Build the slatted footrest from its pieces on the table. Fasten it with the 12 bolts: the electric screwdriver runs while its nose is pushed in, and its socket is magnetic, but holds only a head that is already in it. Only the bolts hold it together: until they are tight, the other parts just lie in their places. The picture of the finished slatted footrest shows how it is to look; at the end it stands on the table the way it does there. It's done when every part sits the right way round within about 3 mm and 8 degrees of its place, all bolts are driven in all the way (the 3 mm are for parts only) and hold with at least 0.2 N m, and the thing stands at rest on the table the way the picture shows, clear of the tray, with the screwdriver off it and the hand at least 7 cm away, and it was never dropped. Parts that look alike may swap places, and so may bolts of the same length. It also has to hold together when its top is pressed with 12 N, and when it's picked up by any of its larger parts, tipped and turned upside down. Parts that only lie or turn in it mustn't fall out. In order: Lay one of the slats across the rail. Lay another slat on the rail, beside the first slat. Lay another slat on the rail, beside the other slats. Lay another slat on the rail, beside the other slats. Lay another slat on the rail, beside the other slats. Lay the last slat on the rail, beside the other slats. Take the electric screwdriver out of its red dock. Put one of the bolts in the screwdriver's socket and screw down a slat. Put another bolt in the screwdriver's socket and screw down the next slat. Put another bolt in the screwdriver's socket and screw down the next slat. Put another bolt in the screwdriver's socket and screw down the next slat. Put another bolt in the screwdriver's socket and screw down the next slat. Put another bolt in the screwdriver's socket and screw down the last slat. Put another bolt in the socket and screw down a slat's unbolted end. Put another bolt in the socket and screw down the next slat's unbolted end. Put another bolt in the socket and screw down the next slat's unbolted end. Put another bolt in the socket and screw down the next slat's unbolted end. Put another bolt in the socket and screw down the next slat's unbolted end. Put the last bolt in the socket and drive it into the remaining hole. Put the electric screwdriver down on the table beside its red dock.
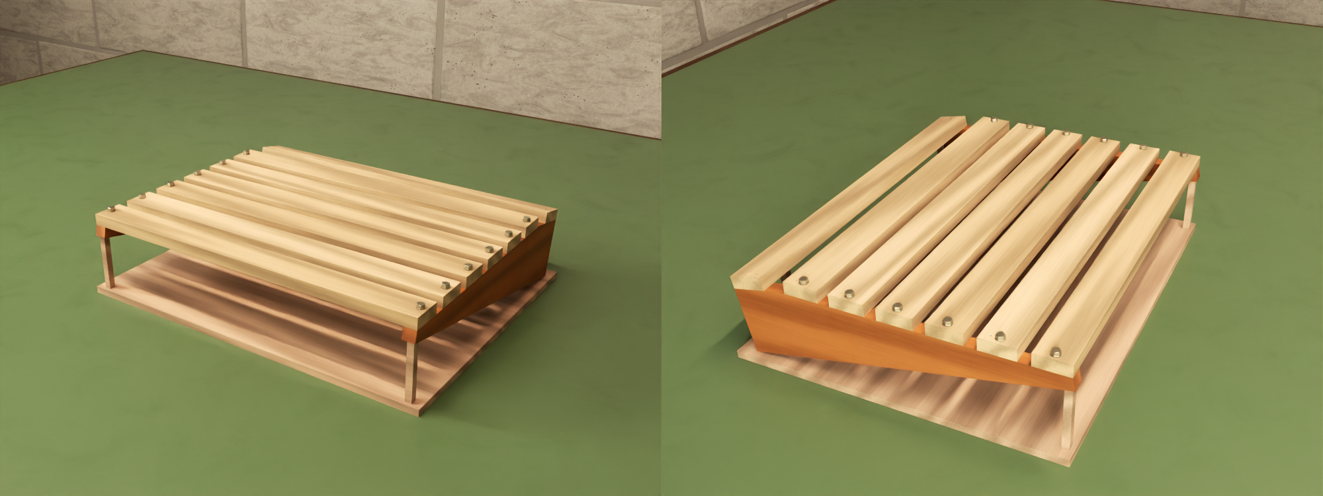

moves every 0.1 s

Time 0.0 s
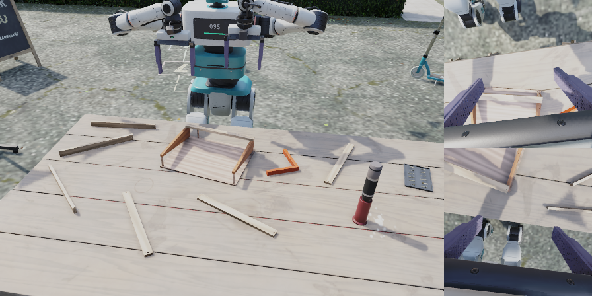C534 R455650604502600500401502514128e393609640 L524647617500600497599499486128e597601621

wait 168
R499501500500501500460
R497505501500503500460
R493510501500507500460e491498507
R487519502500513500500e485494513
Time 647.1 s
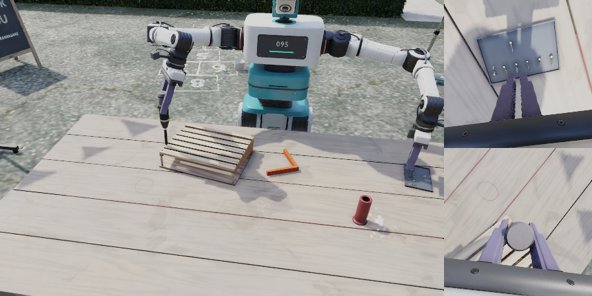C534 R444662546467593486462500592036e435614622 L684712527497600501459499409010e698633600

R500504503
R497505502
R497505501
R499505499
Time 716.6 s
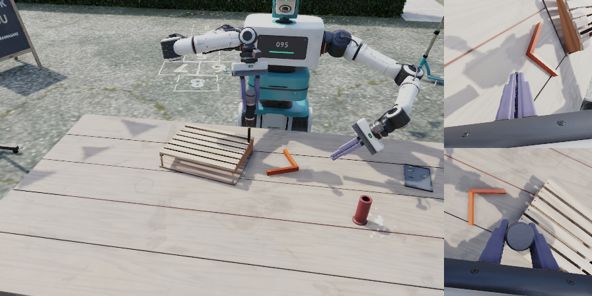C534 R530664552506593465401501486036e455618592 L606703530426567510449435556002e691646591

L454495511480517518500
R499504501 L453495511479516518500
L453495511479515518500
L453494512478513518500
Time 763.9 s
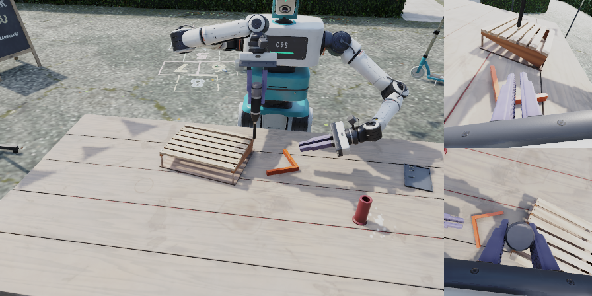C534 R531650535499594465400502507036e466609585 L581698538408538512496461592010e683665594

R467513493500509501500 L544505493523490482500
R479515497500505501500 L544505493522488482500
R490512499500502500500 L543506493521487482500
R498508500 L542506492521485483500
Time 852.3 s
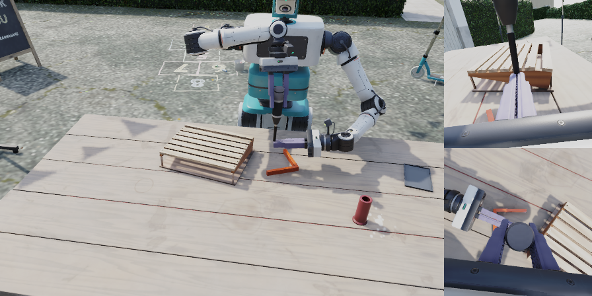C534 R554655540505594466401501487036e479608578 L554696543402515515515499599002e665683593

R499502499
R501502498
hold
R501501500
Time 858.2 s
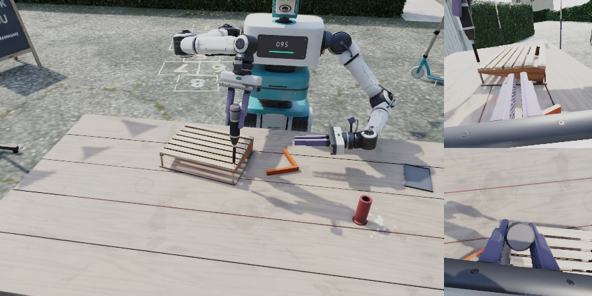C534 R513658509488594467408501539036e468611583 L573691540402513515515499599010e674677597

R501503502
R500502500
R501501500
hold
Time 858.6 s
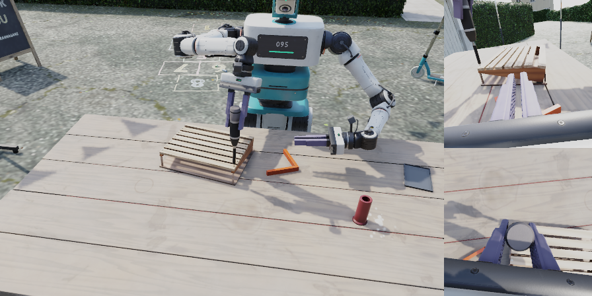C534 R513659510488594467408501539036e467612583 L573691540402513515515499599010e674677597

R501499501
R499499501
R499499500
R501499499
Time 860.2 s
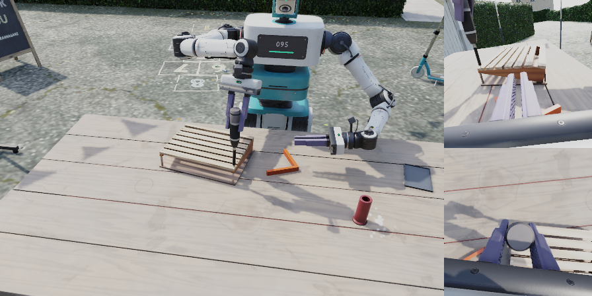C534 R513661510488594467408501539036e467613583 L573691540402513515515499599010e674677597

R500504500
R500505500
R500506501
R500499500
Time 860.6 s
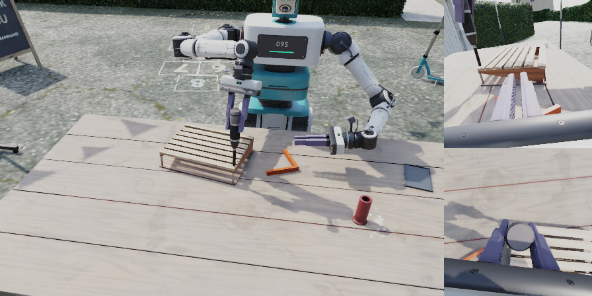C534 R513662510488593467408501539036e467614583 L573691540402513515515499599010e674677597

hold
hold
hold
hold
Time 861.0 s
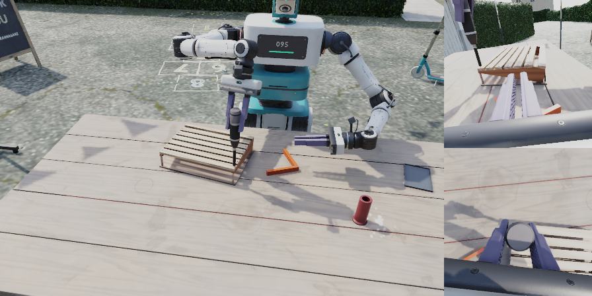C534 R513662510488594467408501539036e467613583 L573691540402513515515499599010e674677597

hold
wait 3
R499502498
R499504497
R501505499
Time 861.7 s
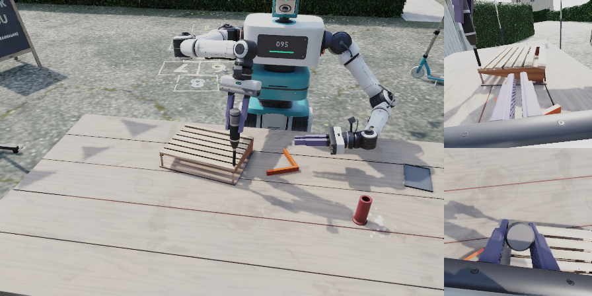C534 R513662509488594468408501539036e467614582 L573691540402513515515499599010e674677597

R503504501
R502504503
R499505503
R497505500
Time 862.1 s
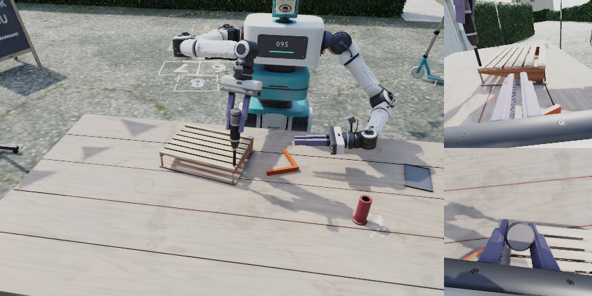C534 R513662510488593466408502538036e467614583 L573691540402513515515499599010e674677597

R496505498
R499505498
R501505499
hold
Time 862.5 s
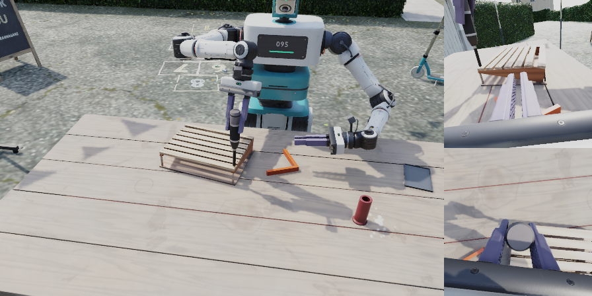C534 R513663510488594467408501539036e467614583 L573691540402513515515499599010e674677597

hold
hold
hold
hold
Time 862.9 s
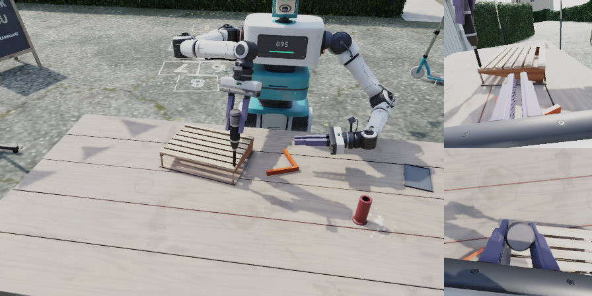C534 R513663510488594467408501539036e467614583 L573691540402513515515499599010e674677597

R500505500
hold
hold
hold
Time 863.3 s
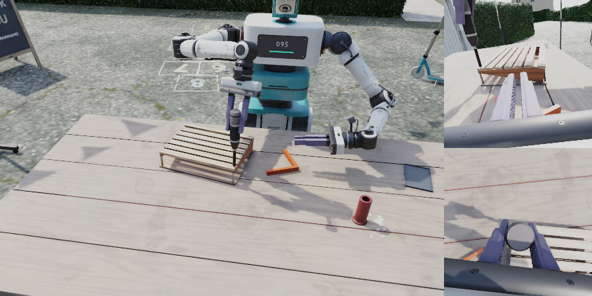C534 R513663510488594467408501539036e467614583 L573691540402513515515499599010e674677597

R500505499
hold
R500505500
hold
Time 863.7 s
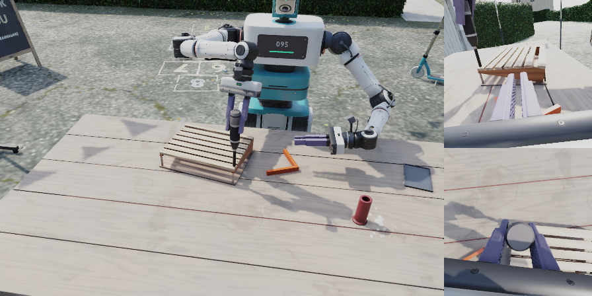C534 R513663510488594467408501539036e467614583 L573691540402513515515499599010e674677597

hold
R500505499
R500506499
hold
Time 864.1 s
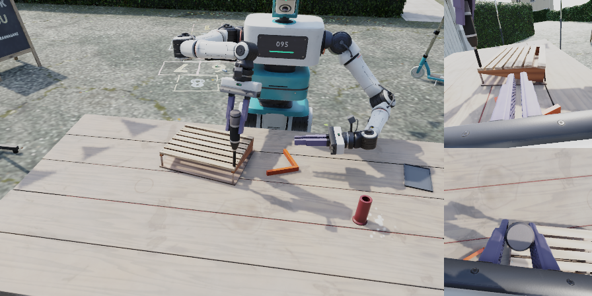C534 R513663510488594467408501539036e467614583 L573691540402513515515499599010e674677597

hold
hold
R500506500
hold
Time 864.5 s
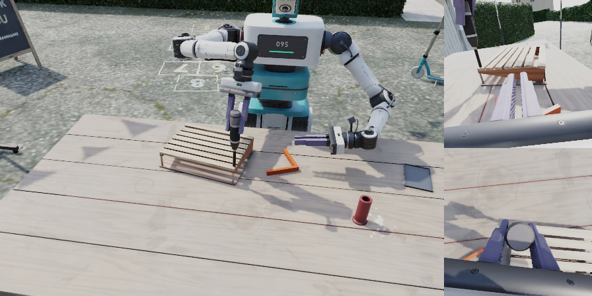C534 R513664510487594467408501539036e467614583 L573691540402513515515499599010e674677597

hold
hold
hold
hold
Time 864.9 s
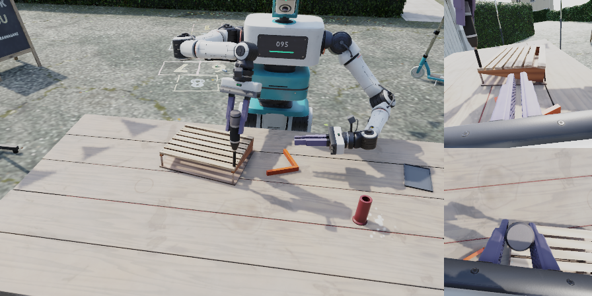C534 R513664510488594467408501539036e467614583 L573691540402513515515499599010e674677597

R499506499
hold
hold
R500506500
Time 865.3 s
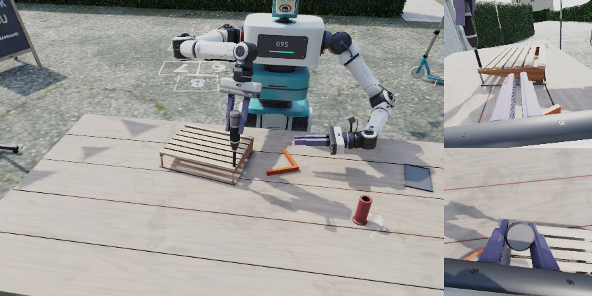C534 R513664510488594467408501539036e467615583 L573691540402513515515499599010e674677597

hold
hold
hold
R500506499
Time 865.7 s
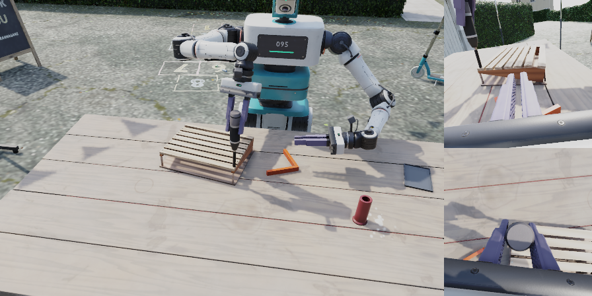C534 R513664510488594467408501539036e467615583 L573691540402513515515499599010e674677597

hold
R500506500
hold
hold
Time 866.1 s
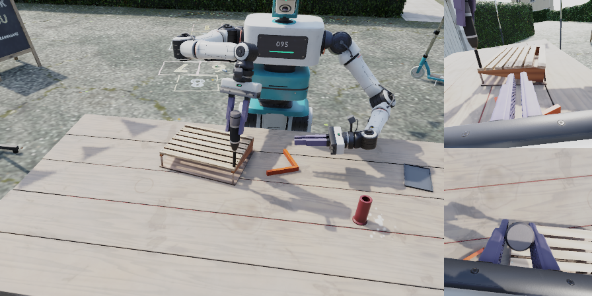C534 R513664510488594467408501539036e467615583 L573691540402513515515499599010e674677597

hold
hold
hold
hold
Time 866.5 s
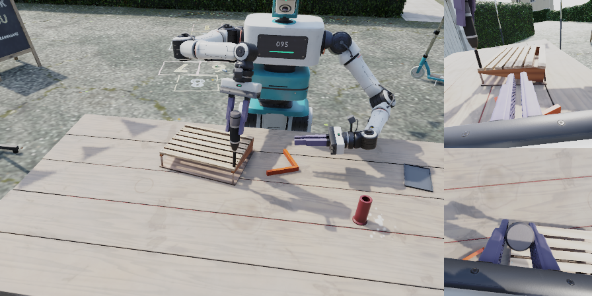C534 R513664510488594467408501538036e467615583 L573691540402513515515499599010e674677597

R499506500
hold
hold
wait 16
R499503500499497500500
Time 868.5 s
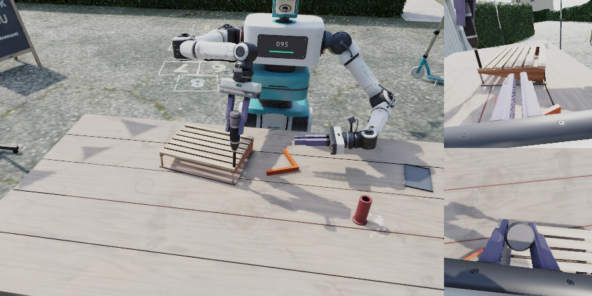C534 R513664510488593467408502538036e467615583 L573691540402513515515499599010e674677597

R499499501499494500500
R499497501499494499500
R499497500
R500496500
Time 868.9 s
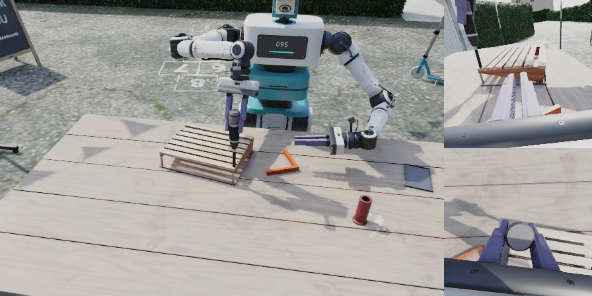C534 R513663510491593465405503532036e464615584 L573691540402513515515499599010e674677597

R500493500
R500491500
R500493499
R500498499
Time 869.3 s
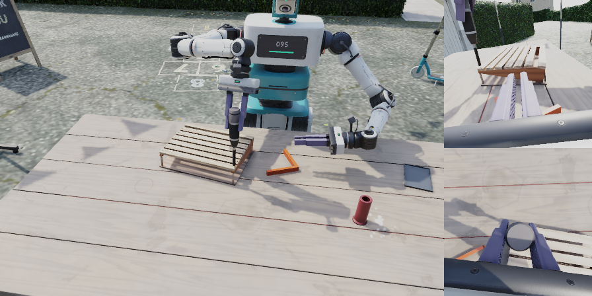C534 R512661510491593465405503532036e465614584 L573691540402513515515499599010e674677597

hold
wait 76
R500498500 L500500500500500500540
R500494500 L499497499500500500540
R501489501 L498493497500500501540
